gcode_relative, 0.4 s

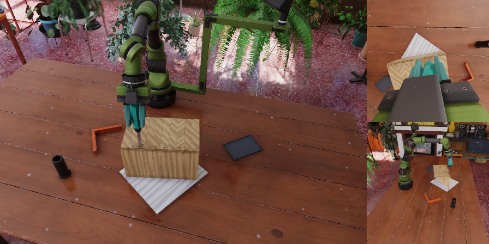R 489 95 307, 34 8 -94, 21 -98 -1, 32. Camera 1028 377 887, -70 -17 -70, -25 97 2

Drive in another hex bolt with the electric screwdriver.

G91 G1 X-0.6 Y0.3 Z5.8 A0.0 B0.0 C0.0 S0.0
